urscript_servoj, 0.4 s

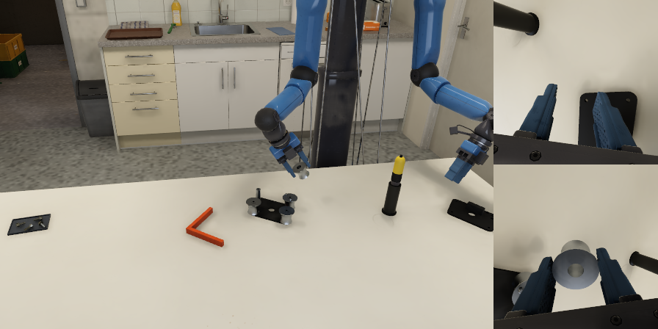R joints 37 -5 92 25 -108 -39, 331 -291 121, -3 54 -84, -9 84 54, 49. L joints 15 3 84 30 -89 7, 457 202 113, 10 -49 -86, -37 79 -49, 45. Torso joints 819. Base. Camera 1472 -666 802, -86 15 -49, 16 99 1
servoj([0.6482, -0.0789, 1.6105, 0.4436, -1.8934, -0.6802]) # right
rq_move(121) # right
servoj([0.2658, 0.0441, 1.4658, 0.5257, -1.5499, 0.1150]) # left
rq_move(134) # left
set_torso([0.819])
set_base([0.000, 0.000, 0.0000])

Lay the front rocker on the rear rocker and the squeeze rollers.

servoj([0.6883, -0.0711, 1.6570, 0.1875, -1.7641, -0.7908]) # right
rq_move(148) # right
servoj([0.1913, 0.1364, 1.3892, 0.2483, -1.5130, 0.2751]) # left
